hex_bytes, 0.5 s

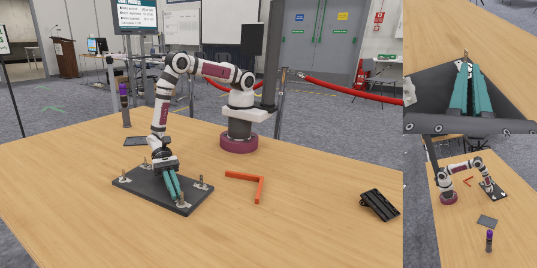R -74 438 612, 36 33 -87, -92 -1 -39, 6. Camera 1232, 0 38 93, 100 0 0

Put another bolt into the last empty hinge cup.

7CC801817800800800FFF
